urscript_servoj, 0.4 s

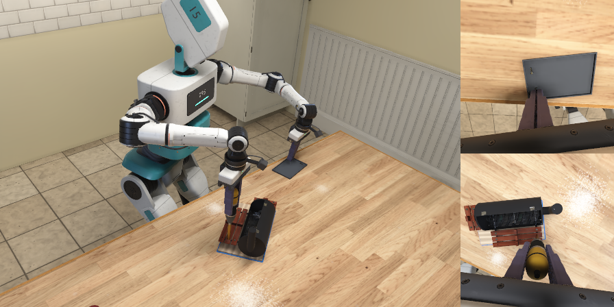R joints 125 55 -122 91 -70 88 30, 482 -352 185, 0 0 -100, 0 -100 0, 36. L joints 71 46 -75 89 -98 99 33, 463 274 17, -17 2 -99, -14 -99 0, 2. Torso joints 279. Base. Camera 935 -1310 1094, -37 75 -55, 88 48 6
servoj([2.1864, 0.9546, -2.1256, 1.5800, -1.2292, 1.5384, 0.5200]) # right
rq_move(184) # right
servoj([1.2337, 0.8032, -1.3083, 1.5511, -1.7061, 1.7257, 0.5826]) # left
rq_move(252) # left
set_torso([0.279])
set_base([0.000, 0.000, 0.0000])

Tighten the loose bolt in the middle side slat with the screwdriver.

servoj([2.1947, 0.9557, -2.1206, 1.5797, -1.2263, 1.5482, 0.5225]) # right
rq_move(203) # right
servoj([1.2327, 0.8034, -1.3089, 1.5503, -1.7064, 1.7247, 0.5818]) # left
rq_move(255) # left
set_base([0.000, 0.000, 0.0003])
